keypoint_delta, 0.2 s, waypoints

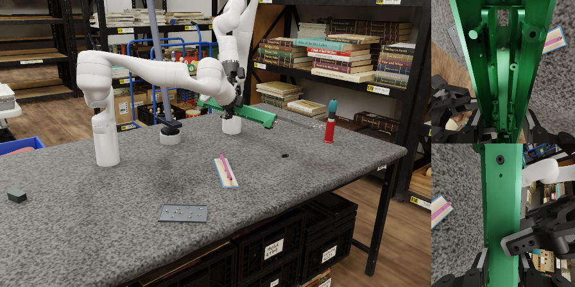R 74 355 1254, 29 51 81, 35 -85 41, 36. L 67 346 1301, 9 88 -47, 33 42 84, 45. Camera 628, 0 37 93, 100 -1 0

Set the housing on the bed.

R499499499494517491508483508 L501500500495496491502504508
